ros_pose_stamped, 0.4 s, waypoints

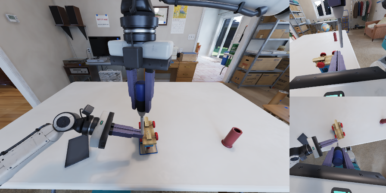R 384 9 318, 0 0 -100, -35 -94 0, 30. L 404 19 158, 6 -94 -34, -100 -6 1, 2. Base. Camera 159 0 495, 84 0 -54, 0 -100 0
right_pose: {position: {x: 0.3836, y: 0.0095, z: 0.3182}, orientation: {x: 0.984, y: -0.180, z: 0.000, w: 0.001}}
right_gripper: {position: 0.0302}
left_pose: {position: {x: 0.4044, y: 0.0186, z: 0.1580}, orientation: {x: 0.598, y: -0.558, z: 0.417, w: 0.397}}
left_gripper: {position: 0.0015}
base: {forward: 0.0000, left: 0.0000, turn_left: 0.000}

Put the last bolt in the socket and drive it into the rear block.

right_pose: {position: {x: 0.3589, y: 0.0144, z: 0.3187}, orientation: {x: 0.984, y: -0.180, z: -0.003, w: 0.002}}
right_gripper: {position: 0.0000}
left_pose: {position: {x: 0.3627, y: 0.0231, z: 0.1525}, orientation: {x: 0.536, y: -0.520, z: 0.476, w: 0.464}}
left_gripper: {position: 0.0000}
base: {forward: -0.0001, left: 0.0000, turn_left: 0.000}
